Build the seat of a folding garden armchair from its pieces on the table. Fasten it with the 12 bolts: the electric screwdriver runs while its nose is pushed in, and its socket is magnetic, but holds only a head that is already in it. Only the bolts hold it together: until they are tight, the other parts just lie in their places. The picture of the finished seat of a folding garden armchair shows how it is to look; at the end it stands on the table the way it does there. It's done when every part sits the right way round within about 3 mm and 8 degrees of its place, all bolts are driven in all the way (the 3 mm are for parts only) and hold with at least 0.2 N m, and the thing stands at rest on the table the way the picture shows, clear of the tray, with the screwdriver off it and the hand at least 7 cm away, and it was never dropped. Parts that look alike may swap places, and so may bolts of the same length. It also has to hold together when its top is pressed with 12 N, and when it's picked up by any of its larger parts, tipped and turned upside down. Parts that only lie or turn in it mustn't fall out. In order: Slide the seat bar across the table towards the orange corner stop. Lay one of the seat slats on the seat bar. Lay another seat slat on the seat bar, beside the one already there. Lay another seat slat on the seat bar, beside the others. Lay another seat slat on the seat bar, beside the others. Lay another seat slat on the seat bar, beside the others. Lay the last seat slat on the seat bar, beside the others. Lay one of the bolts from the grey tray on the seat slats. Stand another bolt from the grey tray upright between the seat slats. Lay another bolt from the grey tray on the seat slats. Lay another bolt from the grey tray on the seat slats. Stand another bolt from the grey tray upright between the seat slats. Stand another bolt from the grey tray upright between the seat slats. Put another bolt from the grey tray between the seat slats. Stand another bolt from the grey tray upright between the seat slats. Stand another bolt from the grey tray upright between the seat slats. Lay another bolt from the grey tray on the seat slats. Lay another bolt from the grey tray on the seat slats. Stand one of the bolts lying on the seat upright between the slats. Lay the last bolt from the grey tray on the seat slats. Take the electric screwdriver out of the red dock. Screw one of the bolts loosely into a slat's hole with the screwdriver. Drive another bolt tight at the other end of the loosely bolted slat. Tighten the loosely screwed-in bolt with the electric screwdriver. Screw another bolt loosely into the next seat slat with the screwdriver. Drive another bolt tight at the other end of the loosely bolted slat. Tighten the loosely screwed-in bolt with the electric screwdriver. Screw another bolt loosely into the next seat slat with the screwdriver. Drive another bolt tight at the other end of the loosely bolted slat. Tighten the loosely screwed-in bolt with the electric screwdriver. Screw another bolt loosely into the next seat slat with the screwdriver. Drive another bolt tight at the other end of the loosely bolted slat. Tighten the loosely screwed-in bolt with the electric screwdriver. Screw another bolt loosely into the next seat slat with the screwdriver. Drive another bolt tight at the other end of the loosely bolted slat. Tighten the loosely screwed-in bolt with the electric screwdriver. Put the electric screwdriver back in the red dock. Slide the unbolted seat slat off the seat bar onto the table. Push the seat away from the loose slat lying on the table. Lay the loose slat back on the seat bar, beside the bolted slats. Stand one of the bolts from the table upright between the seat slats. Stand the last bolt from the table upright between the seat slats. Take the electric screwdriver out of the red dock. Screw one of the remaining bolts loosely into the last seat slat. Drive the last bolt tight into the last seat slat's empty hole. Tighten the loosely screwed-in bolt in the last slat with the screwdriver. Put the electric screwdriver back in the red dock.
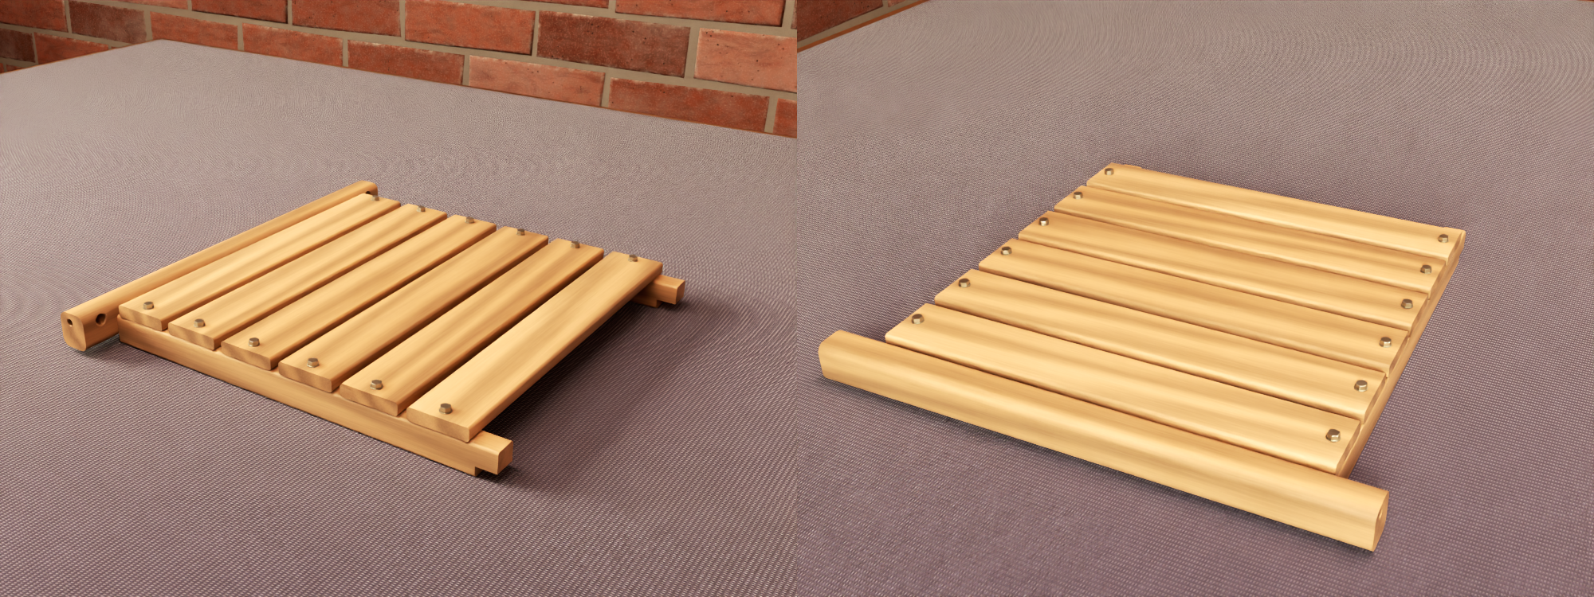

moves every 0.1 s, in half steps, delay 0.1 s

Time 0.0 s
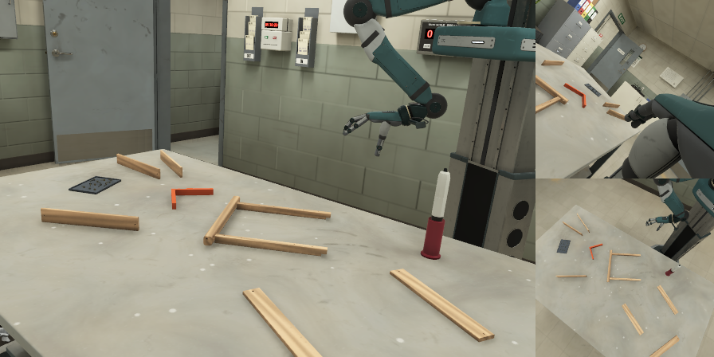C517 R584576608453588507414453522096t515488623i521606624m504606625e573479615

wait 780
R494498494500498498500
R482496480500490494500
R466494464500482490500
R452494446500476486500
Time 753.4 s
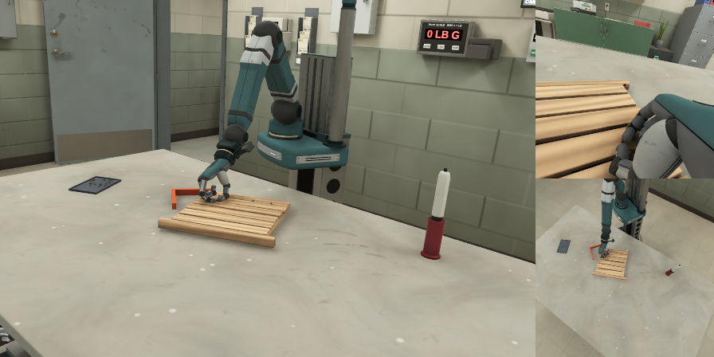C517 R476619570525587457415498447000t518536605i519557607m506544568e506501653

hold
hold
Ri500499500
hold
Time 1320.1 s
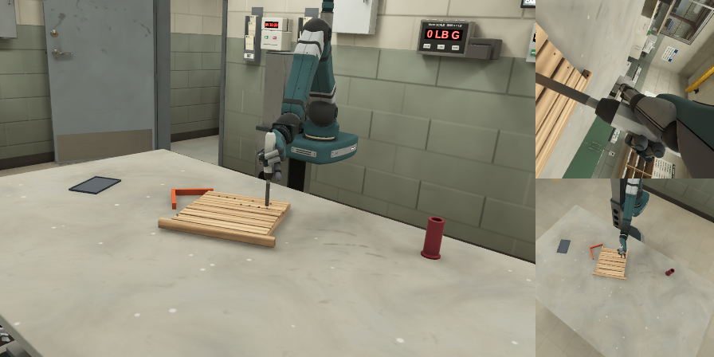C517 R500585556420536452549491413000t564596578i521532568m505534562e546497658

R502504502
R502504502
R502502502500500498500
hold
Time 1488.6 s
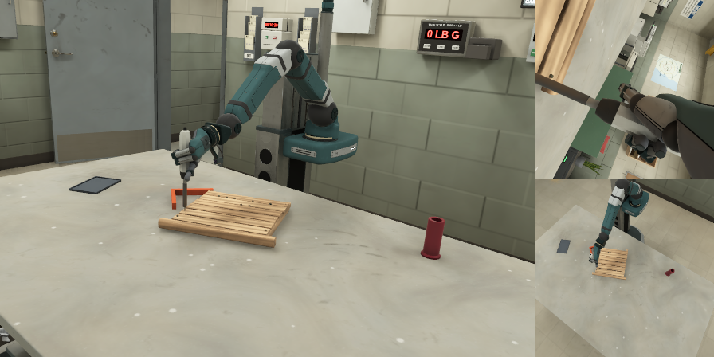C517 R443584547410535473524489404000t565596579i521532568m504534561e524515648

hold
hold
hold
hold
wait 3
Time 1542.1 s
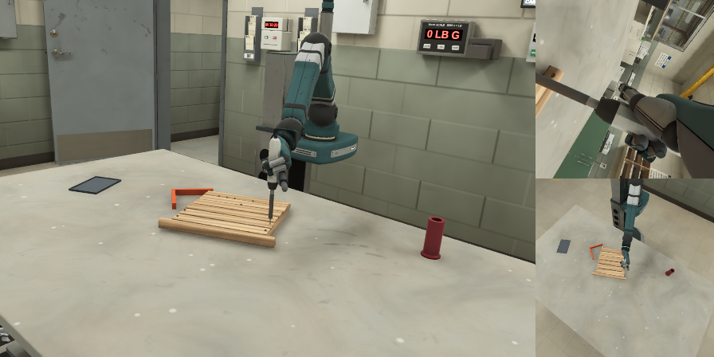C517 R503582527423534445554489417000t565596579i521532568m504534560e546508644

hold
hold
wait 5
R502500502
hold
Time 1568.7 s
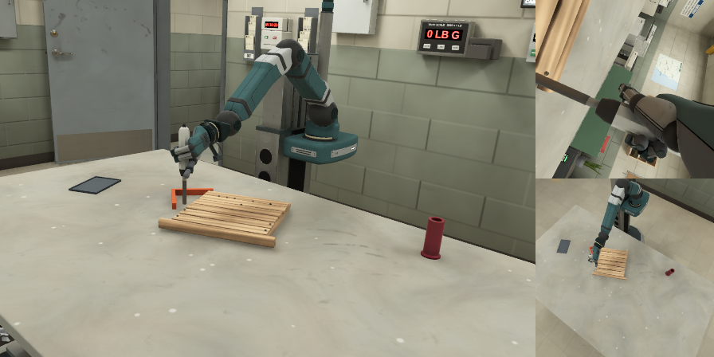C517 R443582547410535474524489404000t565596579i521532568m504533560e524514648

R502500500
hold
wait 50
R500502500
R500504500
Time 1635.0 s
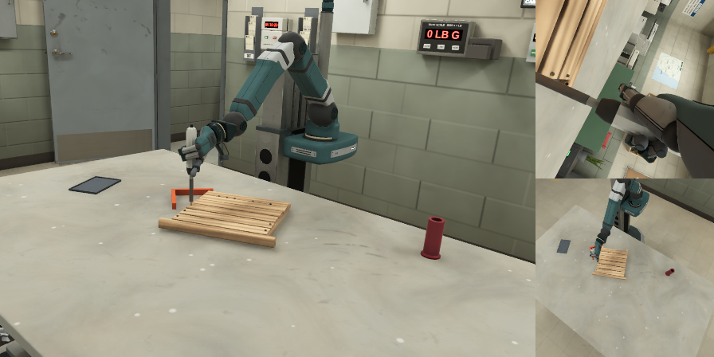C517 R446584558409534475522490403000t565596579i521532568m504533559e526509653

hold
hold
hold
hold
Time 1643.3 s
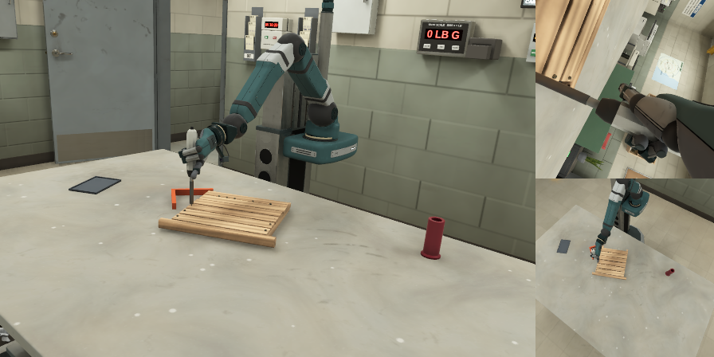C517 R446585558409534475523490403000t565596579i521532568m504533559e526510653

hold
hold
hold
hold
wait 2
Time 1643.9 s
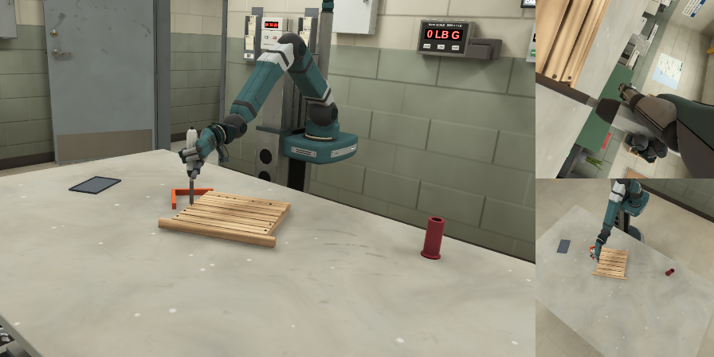C517 R446585558409534475523490403000t565596579i521532568m504533559e526510653

hold
hold
hold
hold
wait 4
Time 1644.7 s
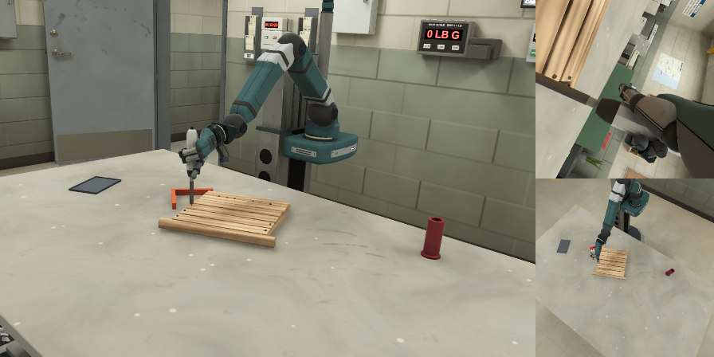C517 R446585558409534475523490403000t565596579i521532568m504533559e526510653

hold
hold
hold
hold
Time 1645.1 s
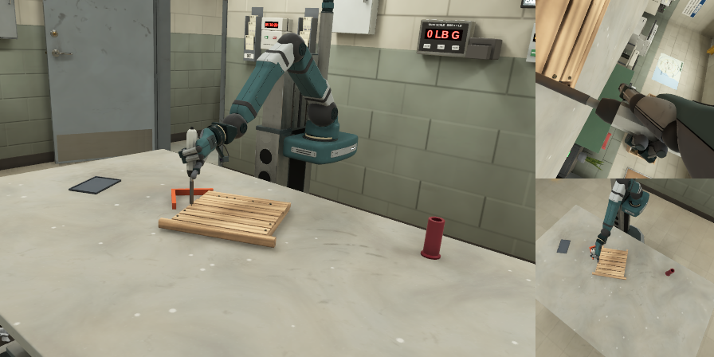C517 R446585558409534475523490403000t565596579i521532568m504533559e526510653

hold
hold
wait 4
R502500500
R502502500
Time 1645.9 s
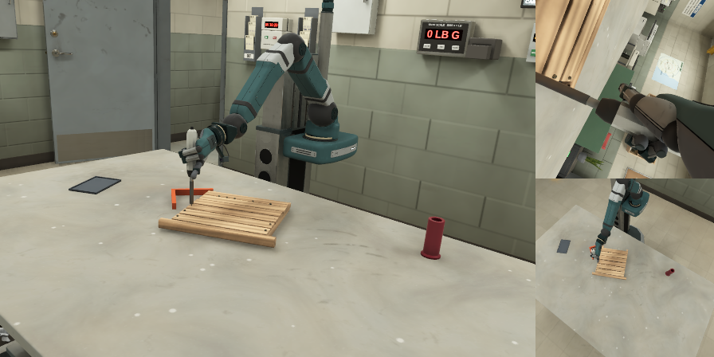C517 R446585558409534475523490403000t565596579i521532568m504533559e526510653

R502504500
R502508500
R500510500
R500512500
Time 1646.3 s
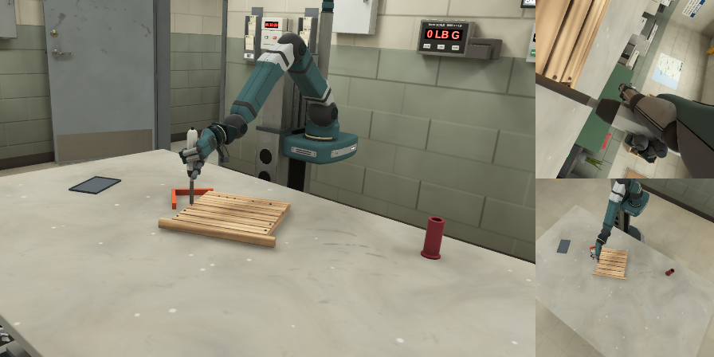C517 R446586558409534475523490403000t565596579i521532568m504533559e526510652

hold
hold
hold
R498508500
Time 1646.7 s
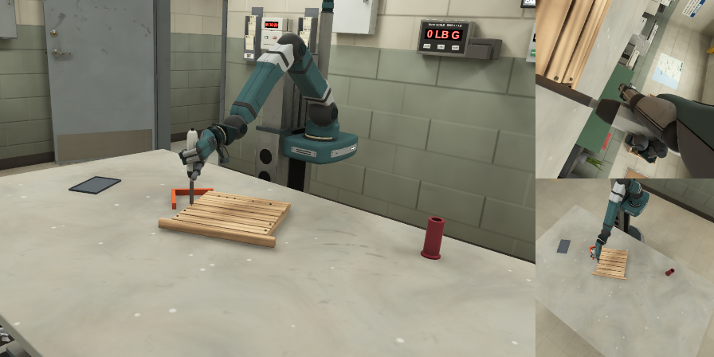C517 R446586558409534475523490403000t565596579i521532568m504534559e525510652

hold
R500506502
hold
R500506502
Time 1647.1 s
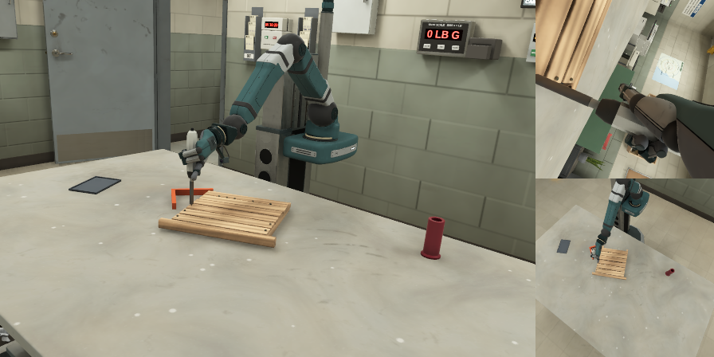C517 R446586558409534475523490403000t565596579i521532568m504533559e525510652

hold
hold
hold
hold
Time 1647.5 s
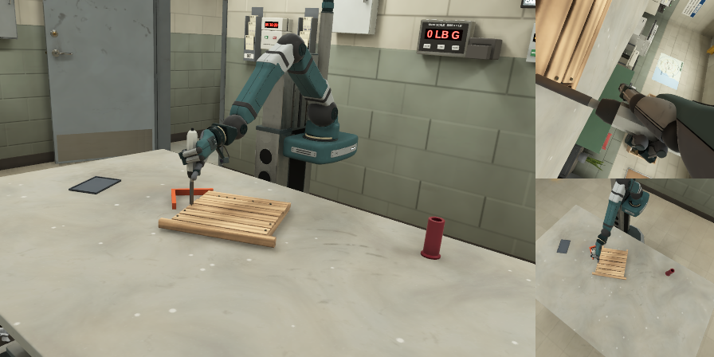C517 R446586558409534475523490403000t565596579i521532568m504533559e525510652

R500508500
hold
hold
hold
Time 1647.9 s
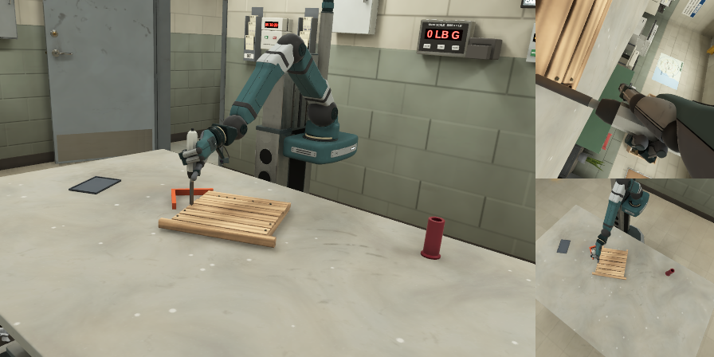C517 R446586558409534475523490403000t565596579i521532568m504534559e525510652

hold
hold
R500508502
hold
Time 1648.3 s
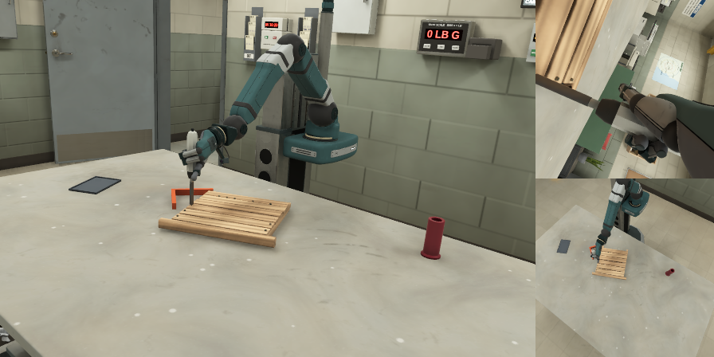C517 R446586558409534475523490403000t565596579i521532568m504534559e525510652

hold
hold
hold
R498506500
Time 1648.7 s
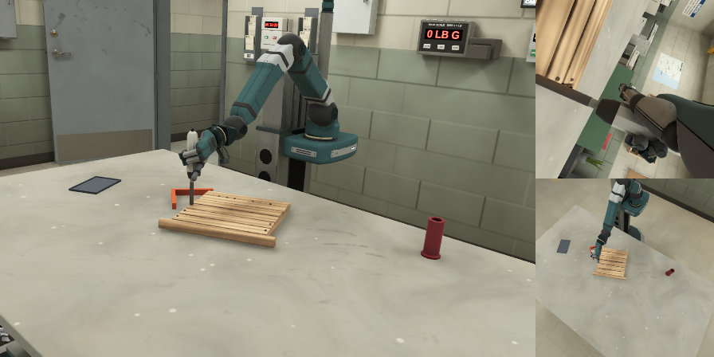C517 R446586558409534475523490403000t565596579i521532568m504533559e525510652

R498504500
R500500500
R500498500500500500500
hold
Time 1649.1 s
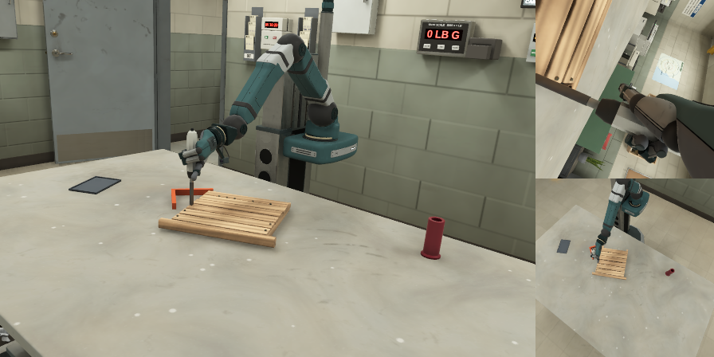C517 R446586558409534475523490403000t565596579i521532568m504533559e525510652

R500500500
hold
hold
hold
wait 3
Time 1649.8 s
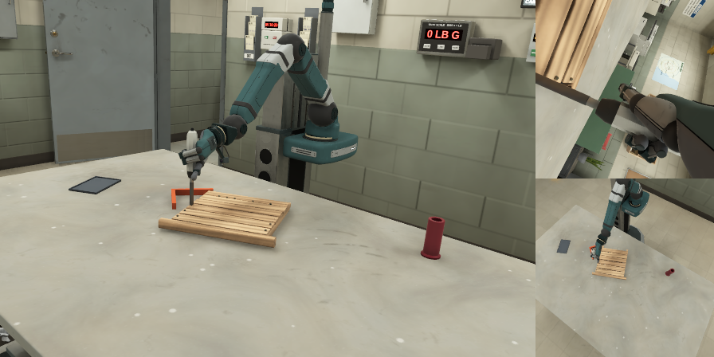C517 R446586558409534475523490403000t565596579i521532568m504533559e525510652

hold
hold
hold
hold
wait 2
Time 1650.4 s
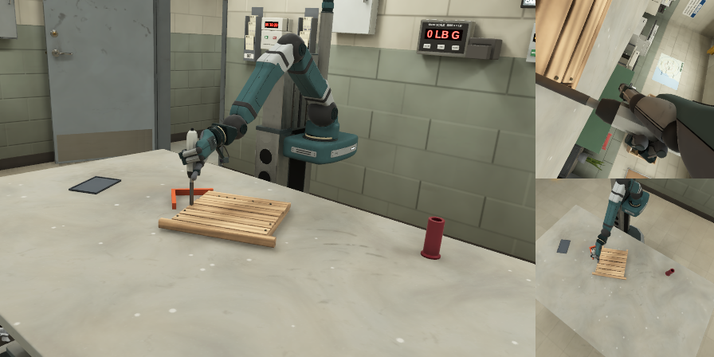C517 R446586558409534475523490403000t565596579i521532568m504533559e525510652

hold
hold
hold
hold
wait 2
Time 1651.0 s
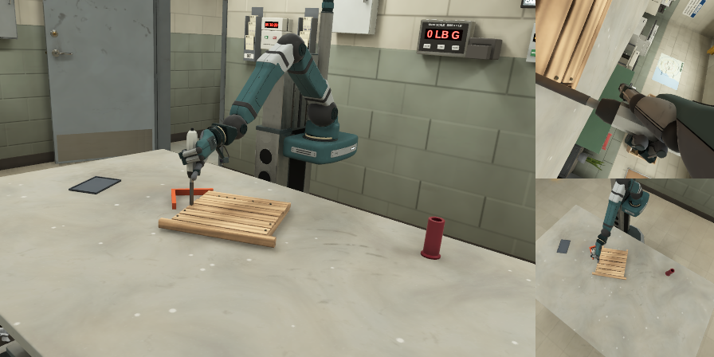C517 R446586558409534475523490403000t565596579i521532568m504533559e525510652

hold
hold
hold
hold
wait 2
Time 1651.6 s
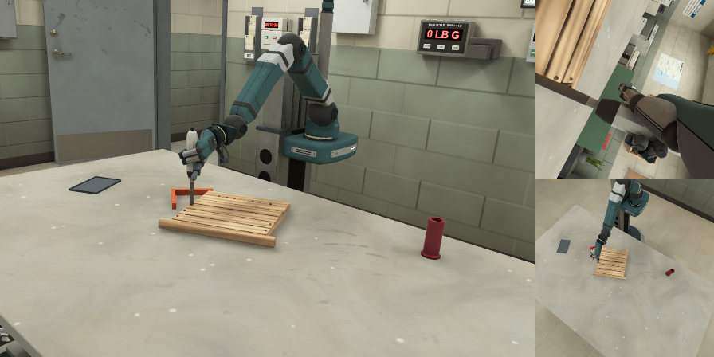C517 R446586558409534475523490403000t565596579i521532568m504533559e525510652

hold
hold
hold
hold
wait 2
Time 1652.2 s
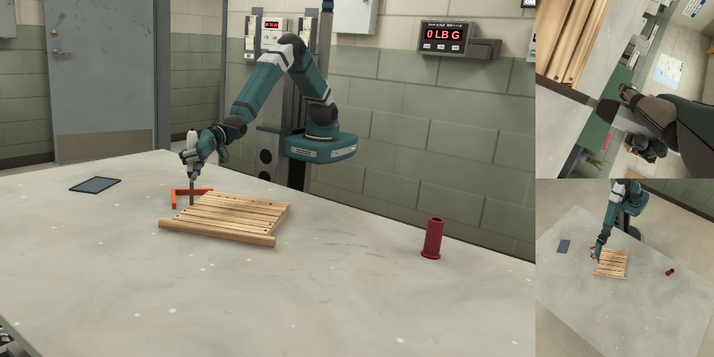C517 R446586558409534475523490403000t565596579i521532568m504533559e525510652

hold
hold
hold
hold
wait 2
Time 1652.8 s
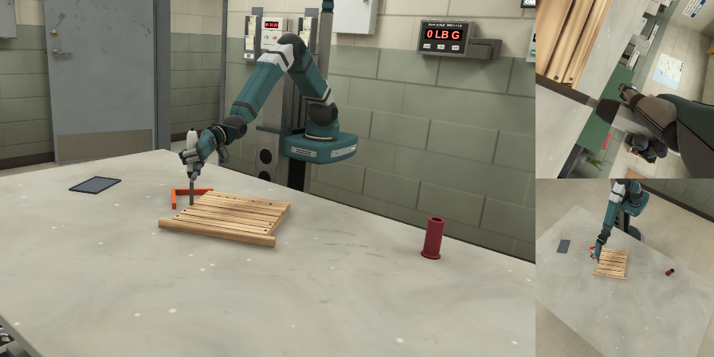C517 R446586558409534475523490403000t565596579i521532568m504533559e525510652

hold
hold
hold
hold
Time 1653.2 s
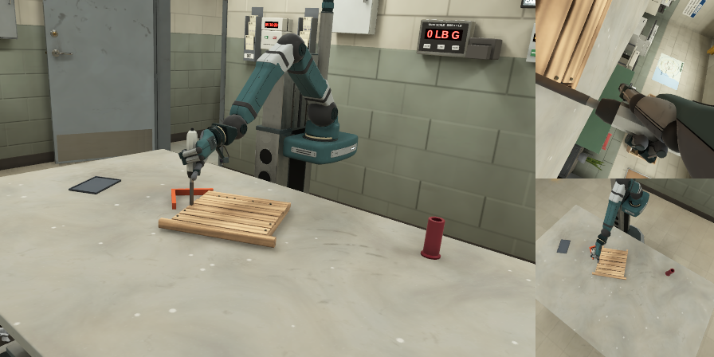C517 R446586558409534475523490403000t565596579i521532568m504533559e525510652

hold
hold
hold
hold
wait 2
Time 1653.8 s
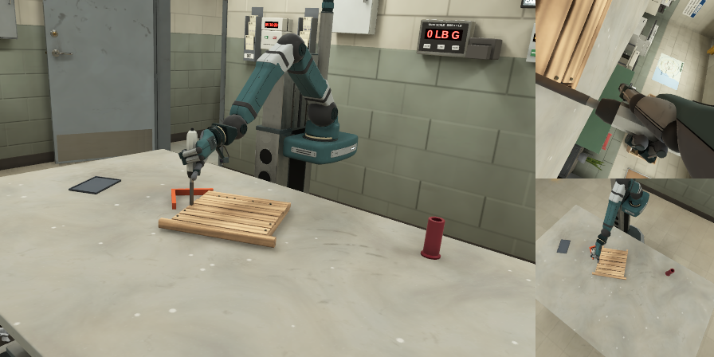C517 R446586558409534475523490403000t565596579i521532568m504533559e525510652

hold
hold
hold
hold
hold
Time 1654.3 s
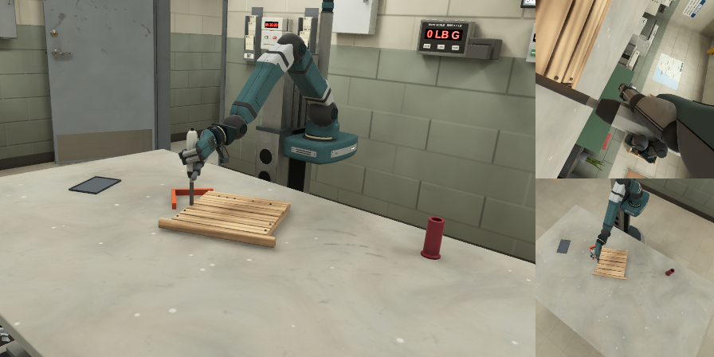C517 R446586558409534475523490403000t565596579i521532568m504533559e525510652

hold
hold
hold
hold
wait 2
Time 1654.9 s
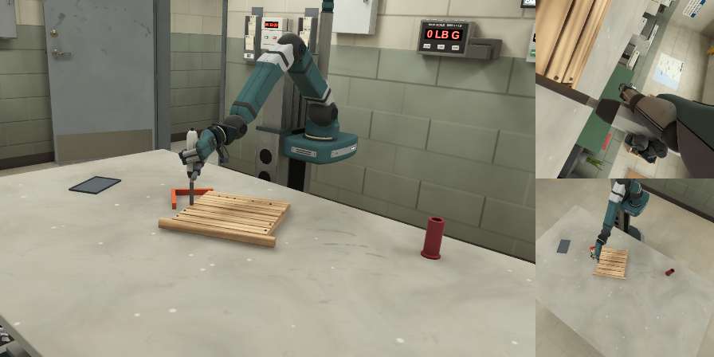C517 R446586558409534475523490403000t565596579i521532568m504533559e525510652

hold
hold
hold
hold
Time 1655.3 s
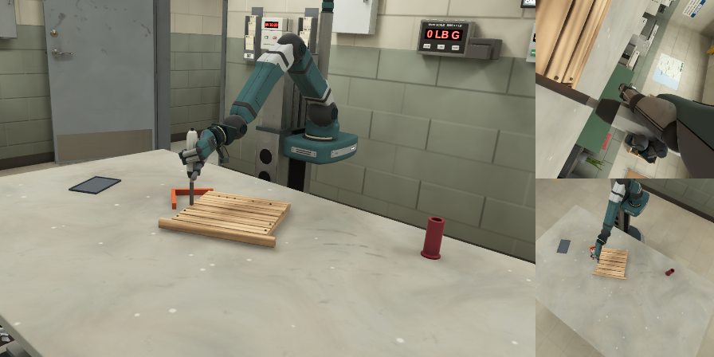C517 R446586558409534475523490403000t565596579i521532568m504533559e525510652

hold
hold
hold
hold
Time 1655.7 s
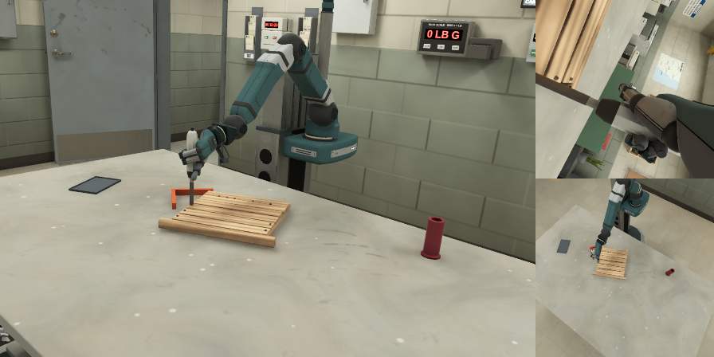C517 R446586558409534475523490403000t565596579i521532568m504533559e525510652

hold
hold
hold
hold
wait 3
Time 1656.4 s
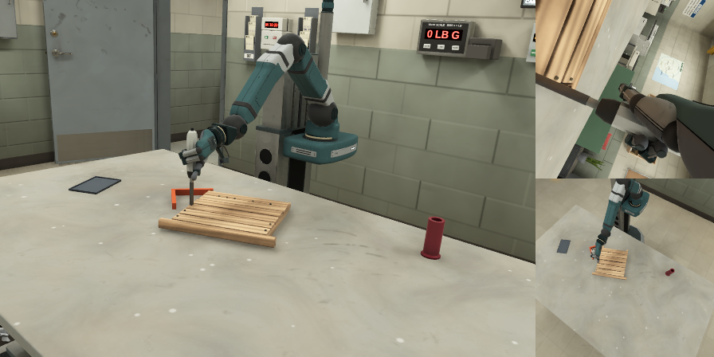C517 R446586558409534475523490403000t565596579i521532568m504533559e525510652

hold
hold
hold
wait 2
R508500490508496506500
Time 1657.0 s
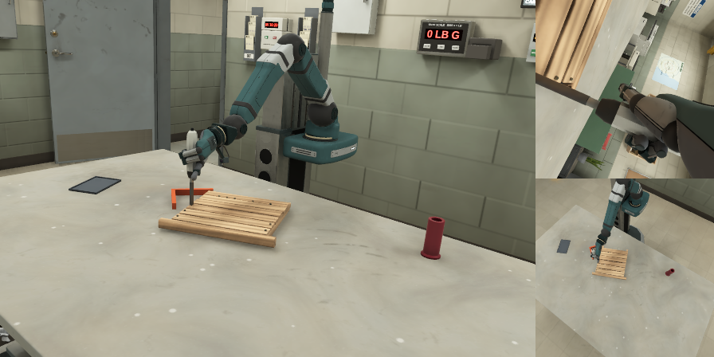C517 R446586558409534475523490403000t565596579i521532568m504533559e525510652

R516502476520490512500
R522502468526486516500
R524504464528484518500
R524504464530484518500
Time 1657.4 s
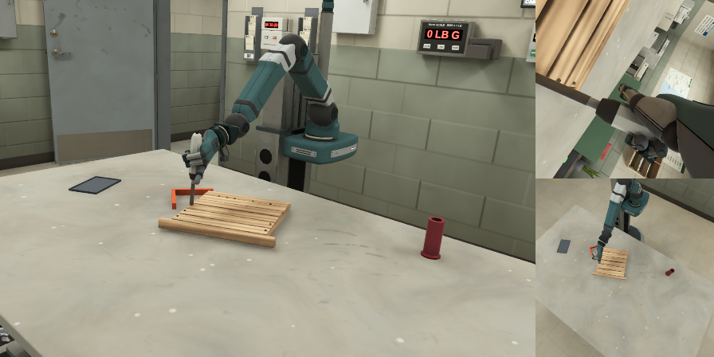C517 R450586552408529472531508405000t565596579i521532568m504533559e527511650

R526508462530482516500
R526512464530482516500
R524514466530482514500
R524516468530482512500
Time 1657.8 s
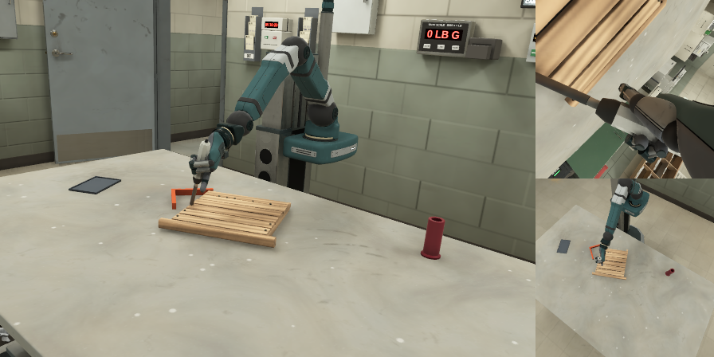C517 R454587545409525468539529413000t565596579i521532568m504533559e528512648

R524516472528482510500
R516500486
R508478502500500500500
R502462518484508494500
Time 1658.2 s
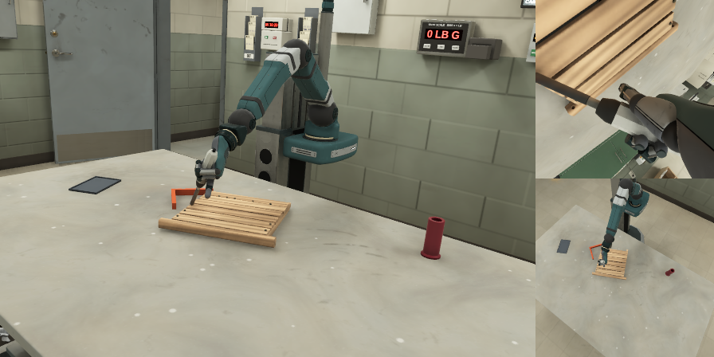C517 R458588541410525464544544422000t565596579i521532568m504533559e530513646

R500462530474514490500
R516470538472512486500
R538478540474508486500
R562484540478504486500
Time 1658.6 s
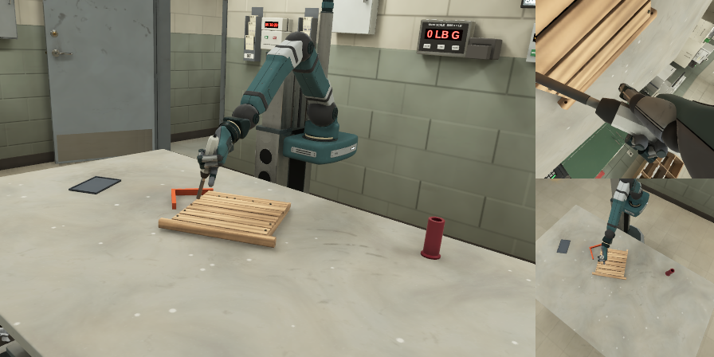C517 R460582547410526466541527413000t565596579i521532568m504533559e532508650

R574490540482500488500
R580492538484498488500
R582490540484498488500
R584492538484496486500
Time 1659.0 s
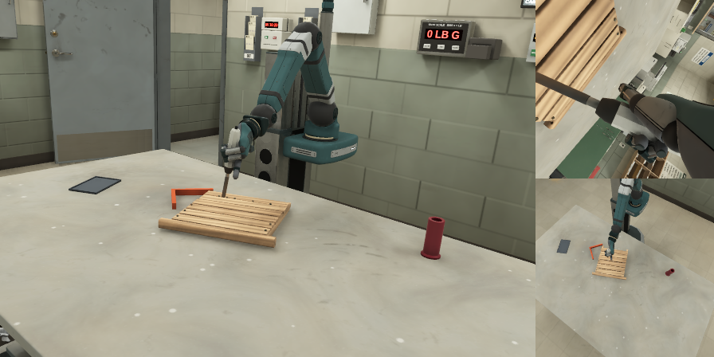C517 R475580555412529462542511410000t565596579i521532568m504533559e538500657

R584494538484496486500
R584496536484494486500
R584496538486494486500
R572502530488494488500
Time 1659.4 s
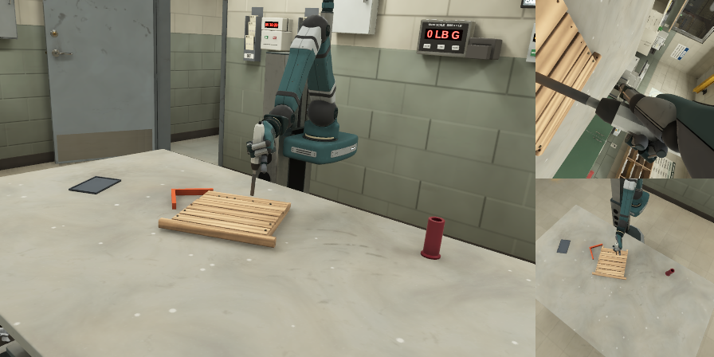C517 R493579563416532456545496411000t565596579i521532568m504533559e545494664

R552510522492496490500
R528514510496498494500
R512512502
R504510498
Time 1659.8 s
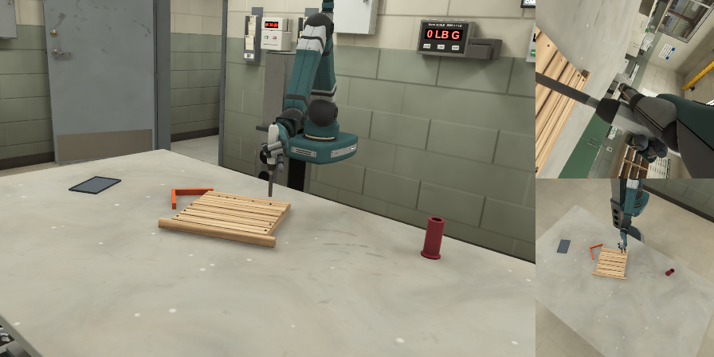C517 R502581567419534452547489413000t565596579i521532568m504533559e549492666

R502508496
R502506498500500498500
R502504498
hold
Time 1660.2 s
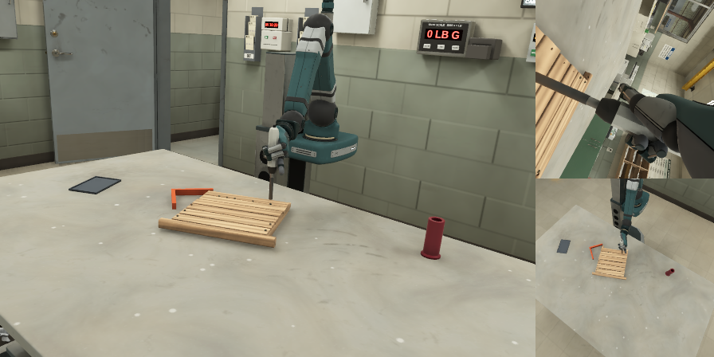C517 R503583566419535452547489413000t565596579i521532568m504533559e548493665

R502500500
hold
R502500500500500500500
hold
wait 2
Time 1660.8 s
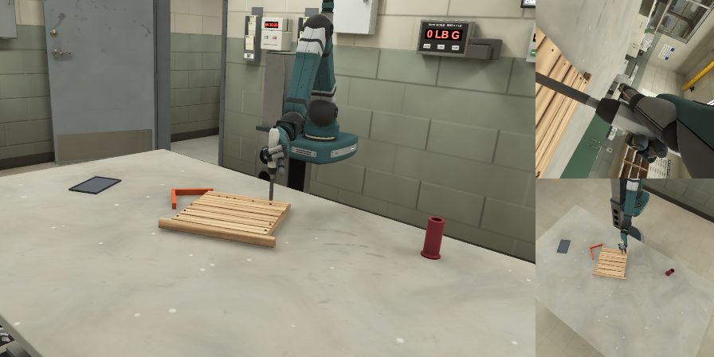C517 R503584566419534452548489413000t565596579i521532568m504533559e548493664

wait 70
R500500500
R500502498
R500504498
R502504500
R502504500
